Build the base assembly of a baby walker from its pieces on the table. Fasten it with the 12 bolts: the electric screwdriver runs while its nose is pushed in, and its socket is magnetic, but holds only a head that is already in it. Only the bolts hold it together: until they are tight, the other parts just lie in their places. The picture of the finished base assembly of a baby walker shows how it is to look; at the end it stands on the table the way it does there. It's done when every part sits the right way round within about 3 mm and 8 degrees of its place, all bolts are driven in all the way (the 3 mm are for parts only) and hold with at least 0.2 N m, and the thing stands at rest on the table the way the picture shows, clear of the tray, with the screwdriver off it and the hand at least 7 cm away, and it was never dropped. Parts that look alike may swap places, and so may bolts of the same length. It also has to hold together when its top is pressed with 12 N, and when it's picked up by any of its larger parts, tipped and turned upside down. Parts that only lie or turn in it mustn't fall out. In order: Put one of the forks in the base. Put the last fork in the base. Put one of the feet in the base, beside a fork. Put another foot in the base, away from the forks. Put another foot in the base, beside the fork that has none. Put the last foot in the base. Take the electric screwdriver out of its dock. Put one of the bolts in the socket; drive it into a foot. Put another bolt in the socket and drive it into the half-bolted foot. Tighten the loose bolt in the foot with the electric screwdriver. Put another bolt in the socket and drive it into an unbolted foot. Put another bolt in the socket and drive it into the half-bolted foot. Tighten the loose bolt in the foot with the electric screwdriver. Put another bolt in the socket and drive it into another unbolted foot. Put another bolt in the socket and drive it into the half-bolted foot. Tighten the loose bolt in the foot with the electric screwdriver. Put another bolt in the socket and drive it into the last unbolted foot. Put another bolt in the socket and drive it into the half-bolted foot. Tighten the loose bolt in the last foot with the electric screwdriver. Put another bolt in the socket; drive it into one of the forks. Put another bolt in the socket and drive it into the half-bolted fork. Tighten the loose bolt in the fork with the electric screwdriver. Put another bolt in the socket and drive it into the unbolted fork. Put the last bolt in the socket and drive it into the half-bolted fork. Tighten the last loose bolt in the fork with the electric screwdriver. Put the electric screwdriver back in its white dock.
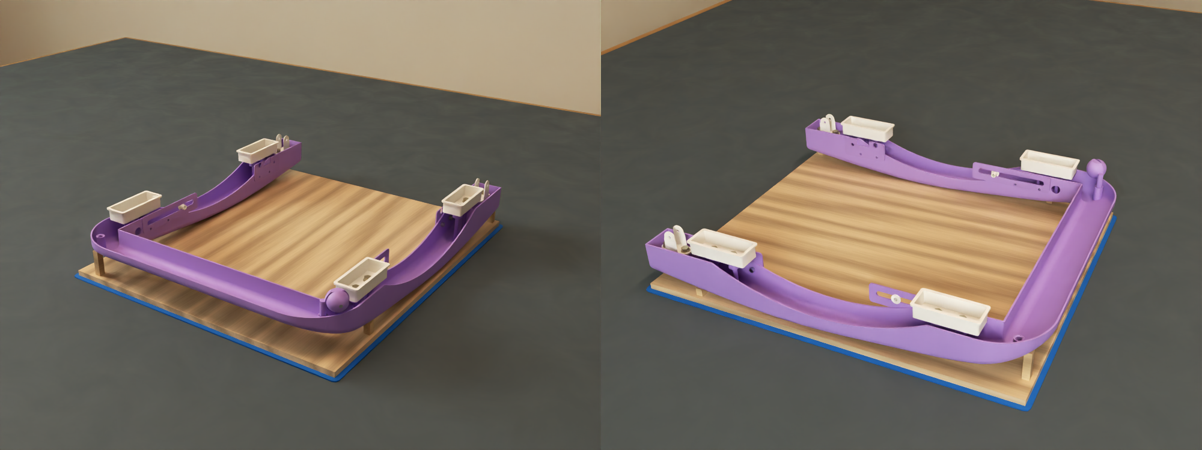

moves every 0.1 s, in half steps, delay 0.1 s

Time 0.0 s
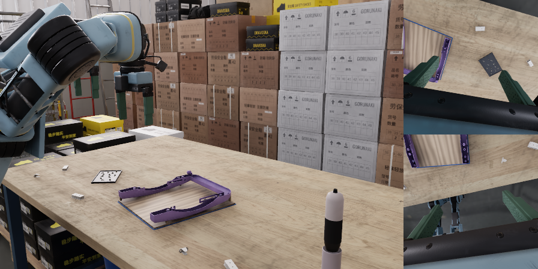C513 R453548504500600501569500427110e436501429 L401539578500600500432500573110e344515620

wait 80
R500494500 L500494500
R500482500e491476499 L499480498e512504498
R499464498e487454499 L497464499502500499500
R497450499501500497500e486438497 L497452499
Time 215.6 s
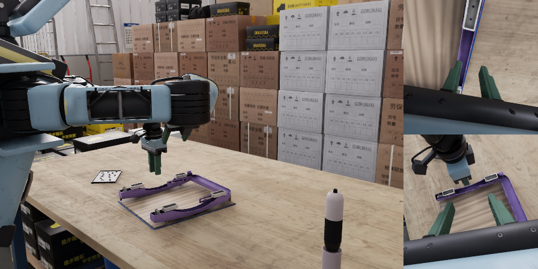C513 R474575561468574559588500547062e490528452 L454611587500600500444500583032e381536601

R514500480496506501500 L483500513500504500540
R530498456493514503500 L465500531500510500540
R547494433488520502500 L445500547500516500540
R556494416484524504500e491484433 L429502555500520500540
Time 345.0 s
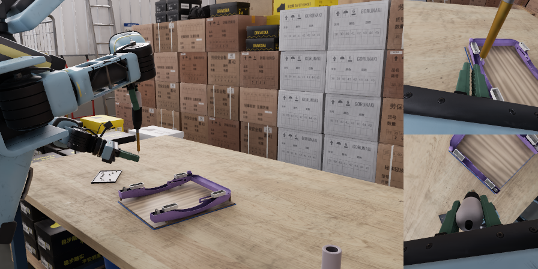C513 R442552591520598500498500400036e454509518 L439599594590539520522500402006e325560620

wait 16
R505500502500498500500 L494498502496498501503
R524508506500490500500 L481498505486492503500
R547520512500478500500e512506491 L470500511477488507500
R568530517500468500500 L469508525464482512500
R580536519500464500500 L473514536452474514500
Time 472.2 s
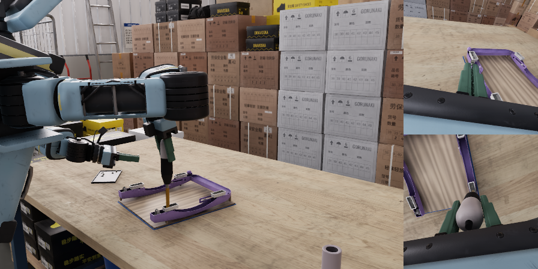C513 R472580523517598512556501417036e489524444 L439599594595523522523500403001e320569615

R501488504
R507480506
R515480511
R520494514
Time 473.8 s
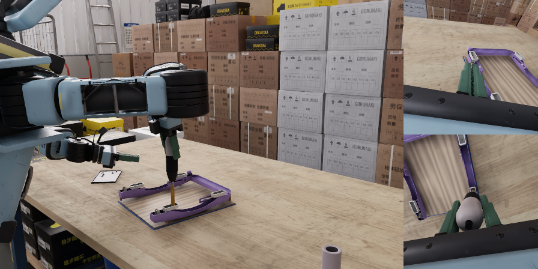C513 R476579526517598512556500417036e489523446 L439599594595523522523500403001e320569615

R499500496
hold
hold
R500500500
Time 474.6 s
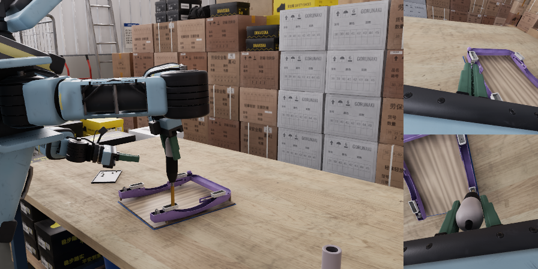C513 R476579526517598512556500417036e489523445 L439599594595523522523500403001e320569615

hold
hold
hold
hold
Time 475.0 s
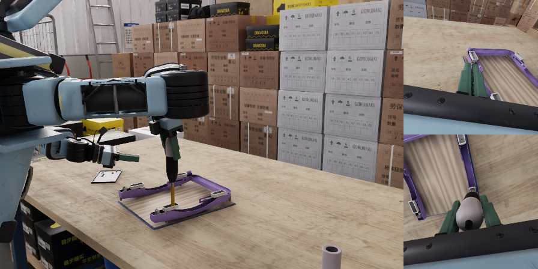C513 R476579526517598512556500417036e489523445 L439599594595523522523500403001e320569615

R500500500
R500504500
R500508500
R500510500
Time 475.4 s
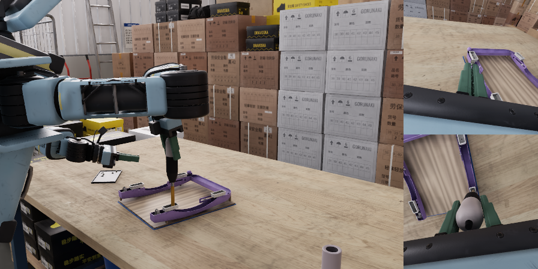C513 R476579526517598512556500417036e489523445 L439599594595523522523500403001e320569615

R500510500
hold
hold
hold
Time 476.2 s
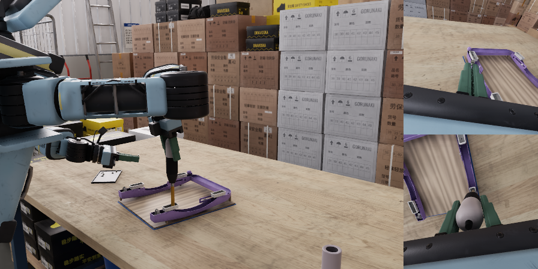C513 R476580526517598512556500417036e489524446 L439599594595523522523500403001e320569615

R499508498
hold
hold
hold
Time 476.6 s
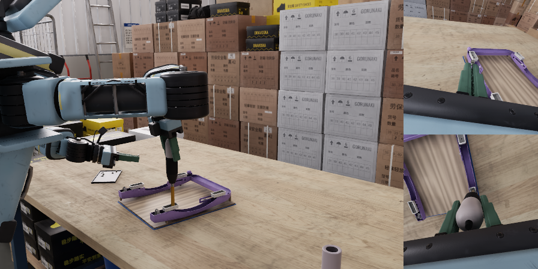C513 R476580526517598512556500417036e489524446 L439599594595523522523500403001e320569615

R500508500
hold
hold
R500508500
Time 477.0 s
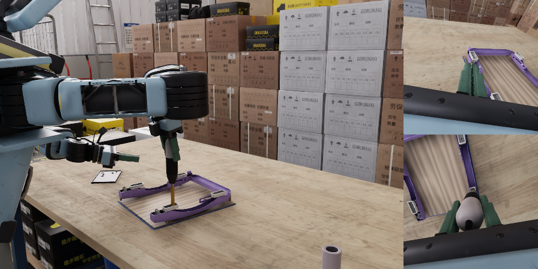C513 R476580526517598512556500417036e489524446 L439599594595523522523500403001e320569615

hold
hold
hold
hold
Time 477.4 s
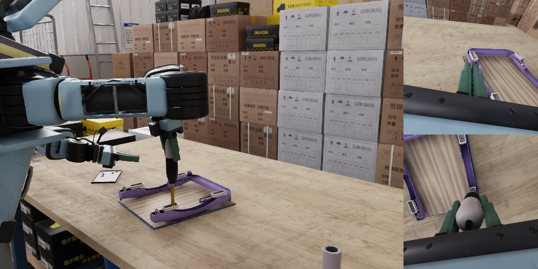C513 R476580526517598512557500418036e489524446 L439599594595523522523500403001e320569615

hold
hold
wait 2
R502502499
R502496499
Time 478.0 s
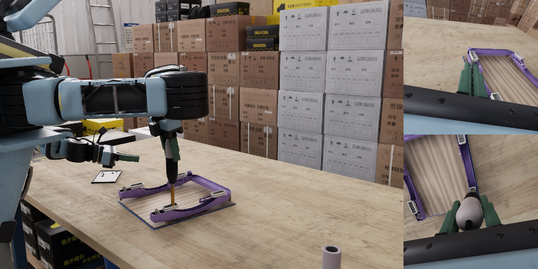C513 R476580526517598512556500417036e489524446 L439599594595523522523500403001e320569615

hold
R500500500
hold
hold
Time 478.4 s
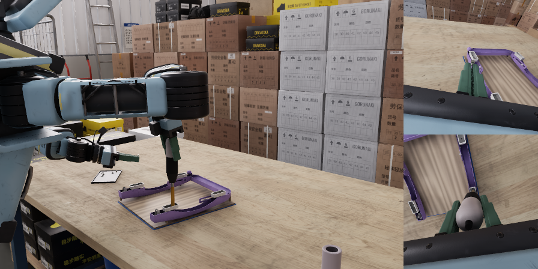C513 R476580526517598512556500417036e489524446 L439599594595523522523500403001e320569615

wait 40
R500498500
R500490500
R499478503
R495456508500498500500
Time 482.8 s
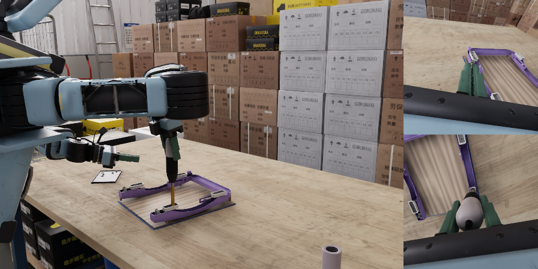C513 R476578526517598512556500417036e489523446 L440599594595523522523500403001e320569615

R488446524502494499500
R473452553500486500500e500472556 L500500500
R461464582500480500500
R457472594499476498500
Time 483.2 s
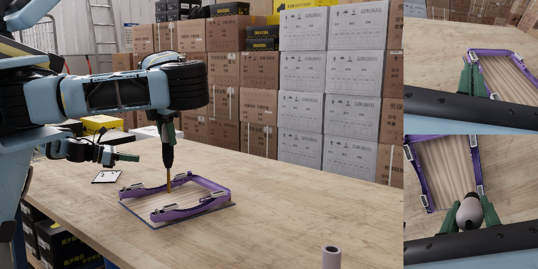C513 R471568537516598514564500423036e489518457 L440599594595523522523500403001e320569615

R454476593500476500500e487482595
R455468588502476499500
R454464586502476499500
R453466589502476499500
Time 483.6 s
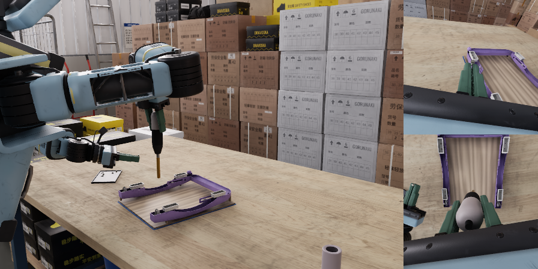C513 R460562556513598516577500436036e485514477 L440599594595523522523500403001e320569615

R453470591500478500500
R455470590500478500500e459482584
R457468589502476499500
R458468591502476499500
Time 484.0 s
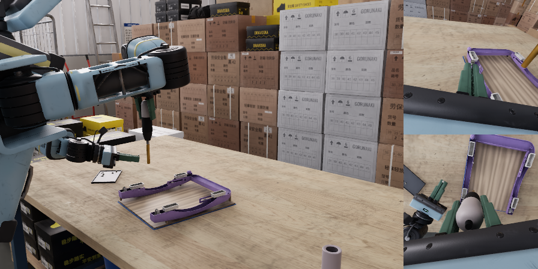C513 R450556576510598518587500450036e476511496 L439600594595523522523500403001e320570615

R456468592502478499500e441484576
R461476582502480499500
R469482563502484499500
R481502539500490500500
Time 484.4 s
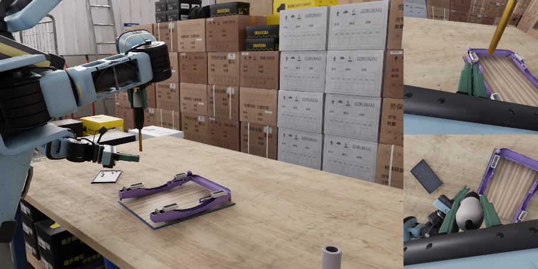C513 R441551593507598520593500464036e463509510 L439599594595523522523500403001e320569615

R492516518500494500500
R498514505
hold
hold
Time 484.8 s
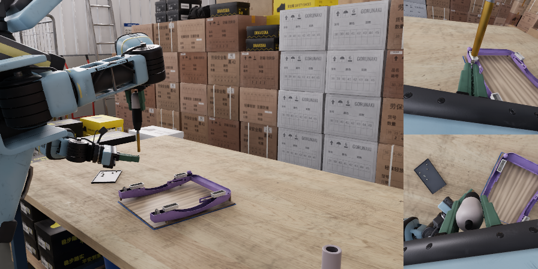C513 R440553596507598520594500467036e461511513 L440599594595523522523500403001e320569615

hold
hold
hold
hold
hold
R500498500
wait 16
R500500500
R502504499
R502506499
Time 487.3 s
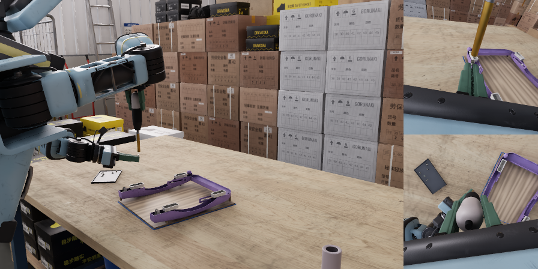C513 R440554596507598520594500467036e461511513 L440599594595523522523500403001e320569615

R502506499
R500506500
R497506499
R497504499
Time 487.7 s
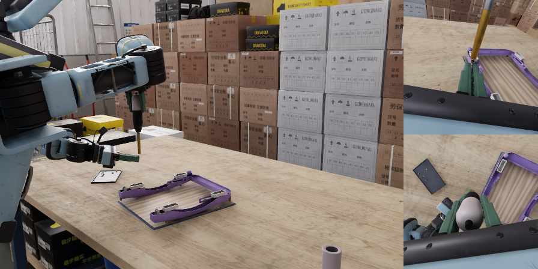C513 R440556596507598520594500466036e462512512 L440599594595523522523500403001e320569615

hold
R500500500 L500498500
R497500499
R495500498
R493500498
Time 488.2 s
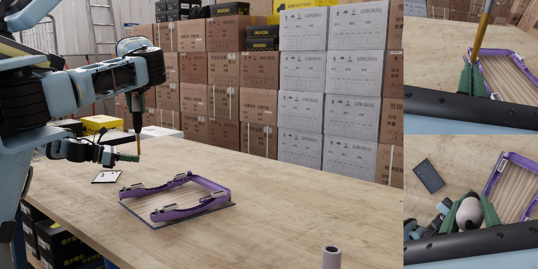C513 R440556595507598520594500466036e462512512 L440600594595523522523500403001e320569615

hold
R496500500
R497500499501500502500 L500498500500500504500
L499498498497500514500
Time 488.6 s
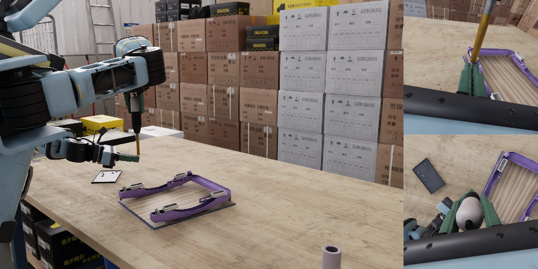C513 R439556595508598520594499466036e462512513 L439600594595524522523500403001e320569616

R500498500 L499498498495502521500e521460520
R500500500 L497498499495502521500
L497500499498500516500
R502502499 L497500499498500507500
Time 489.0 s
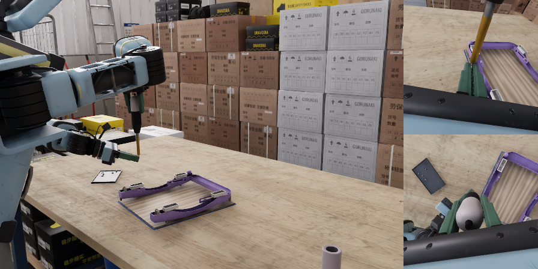C513 R439556595508598520594499466036e462512512 L439599593590538521523500403001e324561619

R500500500
hold
hold
hold
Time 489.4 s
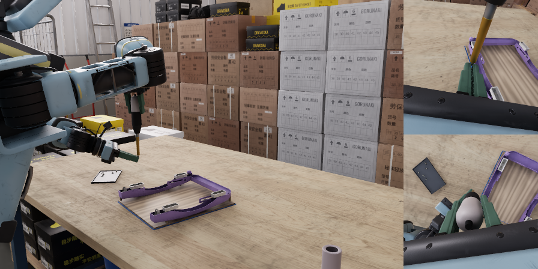C513 R439556595507598520594500466036e462512512 L439600593589540521523500403001e324561620

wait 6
R500500500501508502500
R502498499501538502500e493490505
R504498499500568500500
R504498499500580500500
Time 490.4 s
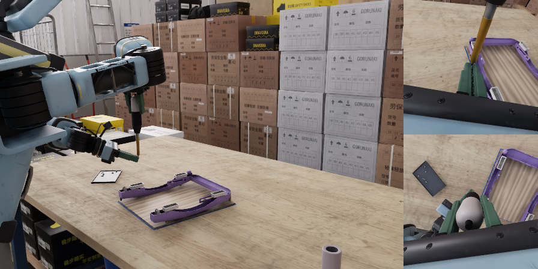C513 R440556595510598518586500449036e460511514 L439599593589540521523500403001e324561620

R503498497502582499500e478488515
R503498497502584499500
R502496495502584499500
R502500495500584500500
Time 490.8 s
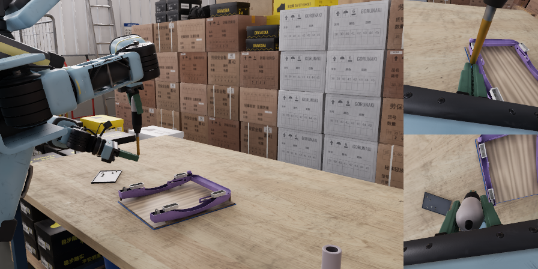C513 R441556594519598508540500408036e455509518 L439599593590539521523500403001e324561619

R501496497502576499500e477494517
R499498498502544499500 Le503502501
R499498498502514499500 L499500498
hold
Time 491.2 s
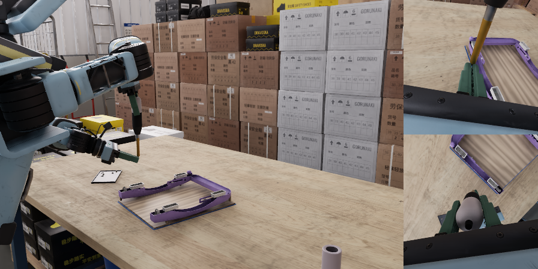C513 R441556594521598499497500400036e451507520 L439599594590539521523500403001e324560620

hold
hold
hold
hold
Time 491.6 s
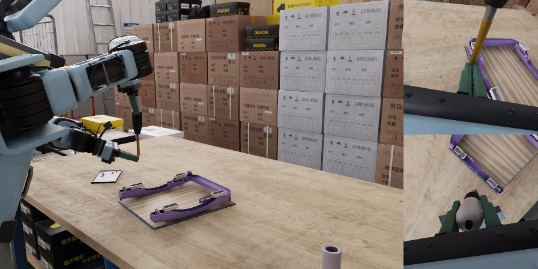C513 R441557594520598499497500400036e451508520 L439599593590539521523500403001e324561620

hold
R501498502
hold
hold
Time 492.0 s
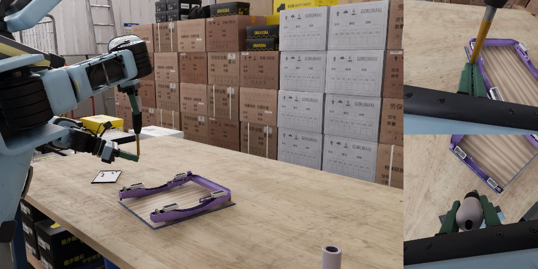C513 R441557594520598499497500400036e451508520 L439599593589540521523500403001e324561620

hold
hold
hold
hold
L499500498500500500514
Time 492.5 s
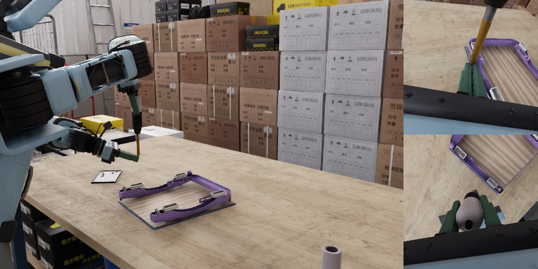C513 R441557594520598499497500400036e451508520 L439599593589540521523500403001e324561620

R500498500 L500500500500500500506
R499496498
L500500500
hold
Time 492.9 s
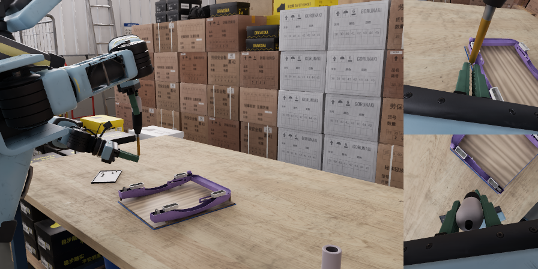C513 R441556593521598500497500400036e451508520 L439599593589540521523500403004e324561619

hold
R498496501
R498492501
R500488500
R499482498
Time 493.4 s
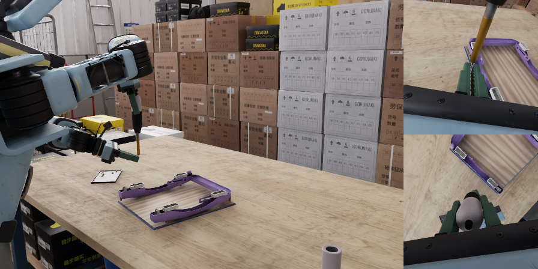C513 R441556593521598500497500400036e451507520 L439599593589539521523500403004e324561619

R502480493
R502480489
R502484484
R502490489
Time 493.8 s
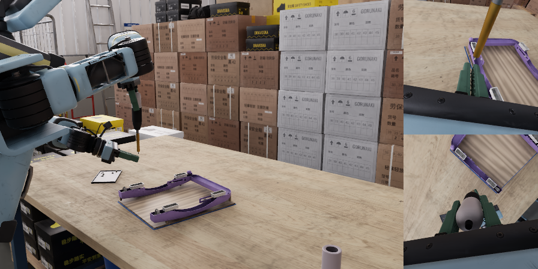C513 R441552592521598500498500400036e453506518 L439599593589540521523500403004e324561619

hold
hold
hold
hold
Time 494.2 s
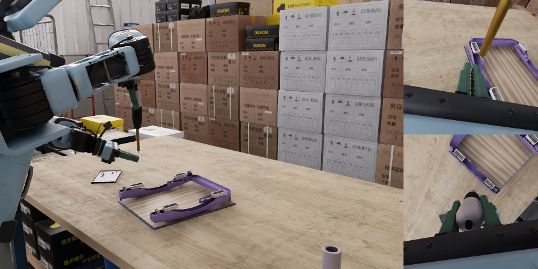C513 R442551591521598500497500400036e453505518 L439599593589540521523500403004e324561619

L500500500
hold
hold
hold
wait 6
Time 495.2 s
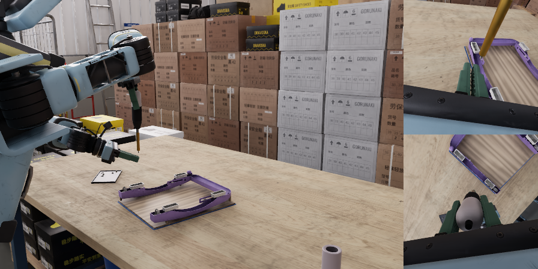C513 R442551591521598500497500400036e453505518 L439599593589540521523500403004e324561619

hold
hold
hold
hold
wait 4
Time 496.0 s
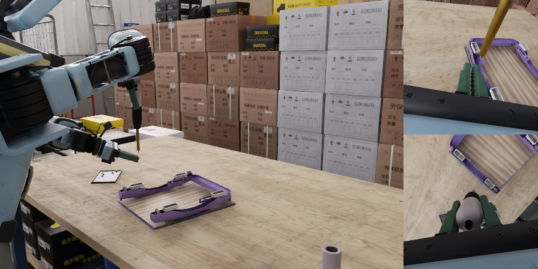C513 R442551591521598500497500400036e453505518 L439599593589540521523500403004e324561619

hold
hold
hold
hold
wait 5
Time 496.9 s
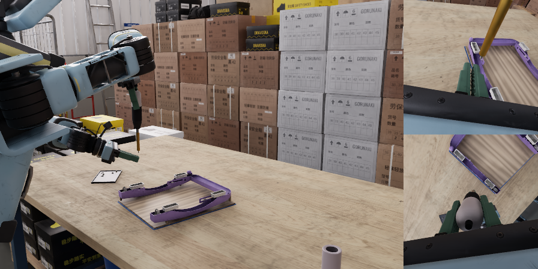C513 R442551591521598500497500400036e453505518 L439599593589540521523500403004e324561619

hold
hold
hold
hold
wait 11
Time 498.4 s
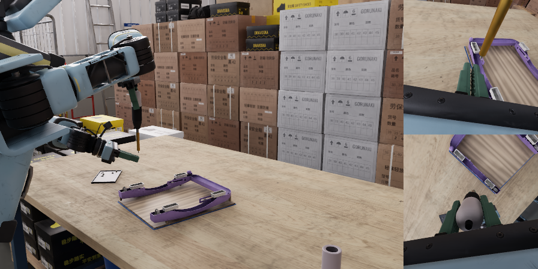C513 R442551591521598500497500400036e453505518 L439599593589540521523500403004e324561619

hold
hold
hold
hold
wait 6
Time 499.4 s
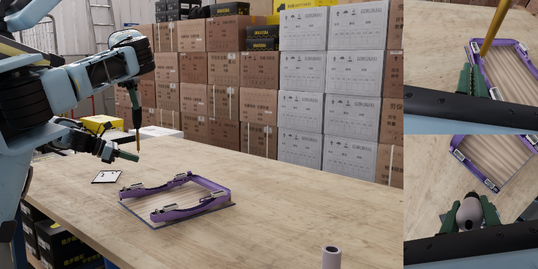C513 R442551591521598500497500400036e453505518 L439599593589540521523500403004e324561619

hold
hold
hold
hold
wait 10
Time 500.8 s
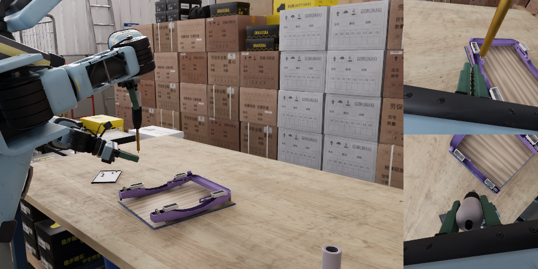C513 R442551591521598500497500400036e453505518 L439599593589540521523500403004e324561619

hold
hold
hold
hold
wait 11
